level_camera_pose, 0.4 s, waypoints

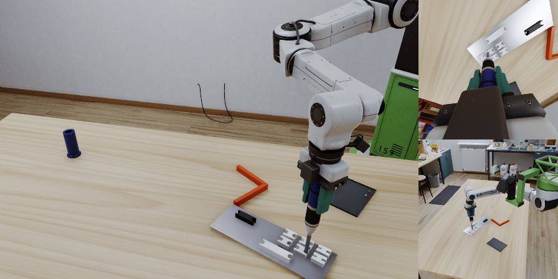R 233 541 606, 0 100 0, -50 0 86, 33. Base. Camera 721, 0 53 85, 100 0 0
R558635402500600500450500586033 B500500500

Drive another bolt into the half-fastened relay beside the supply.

R558637402500600499450500586015
